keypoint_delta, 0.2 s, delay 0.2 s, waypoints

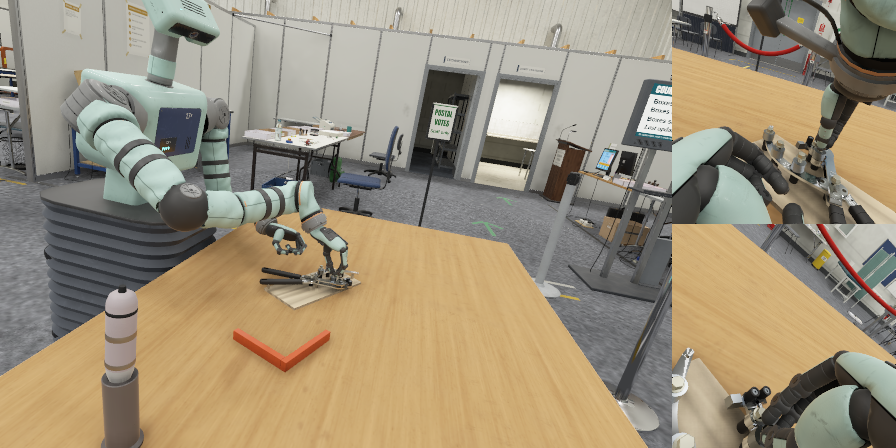R 51 397 869, 11 99 3, 84 -7 -54, 0, tips 12 34 103, 20 46 105, 6 48 105. L -62 395 923, 27 50 -82, -95 0 -31, 4, tips 15 -27 90, 15 -52 91, 5 -36 62. Base. Camera 449, 4 30 95, 99 -14 0

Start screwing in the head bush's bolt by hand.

R499501501503499502497500495t501500500i500500500m500498499 L500500501503500501494499498t500500500i500500500m500500499 B500501500
